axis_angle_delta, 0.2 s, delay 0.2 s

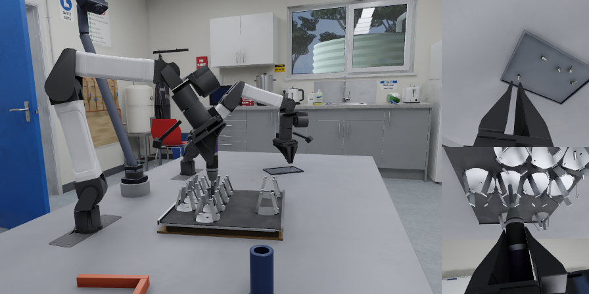R 342 -144 165, 49 23 -84, -43 90 -1, 33. L 469 493 35, -6 7 -100, -65 -76 -1, 10. Camera 672 -941 344, -34 93 -16, 94 34 -3

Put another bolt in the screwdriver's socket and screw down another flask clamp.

right position: 0.0 0.0 -0.4; gripper: 2.3
left position: 0.0 0.0 0.0
